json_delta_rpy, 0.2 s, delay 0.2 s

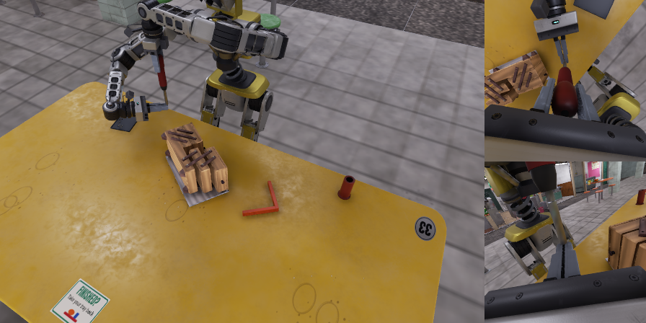R 322 -133 159, -70 70 -12, 71 71 0, 2. L 314 -127 344, 1 -2 -100, -94 -34 -1, 34. Base. Camera 1148 668 1008, -60 -32 -73, -47 88 0

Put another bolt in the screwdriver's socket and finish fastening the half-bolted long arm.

{"right": {"grip": 0.00}, "left": {"position": {"x": 0.1, "y": 0.0, "z": 0.4}, "grip": 0.00}}
